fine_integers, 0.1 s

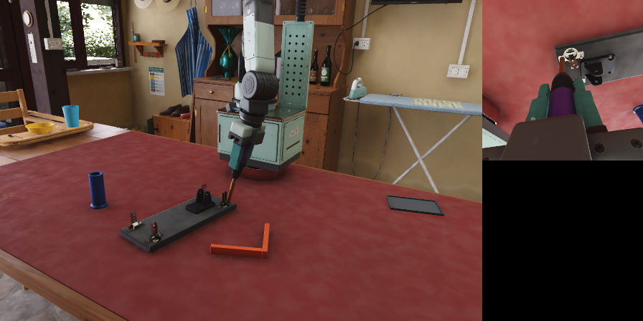R 319 98 908, 3 -24 -97, 99 -15 6, 30. Camera 1125 572 1240, -82 -47 -33, -51 86 2
31944,9821,90806,22280,19051,-2017,2982

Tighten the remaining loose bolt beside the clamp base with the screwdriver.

31730,11158,90411,21558,18409,-2710,43
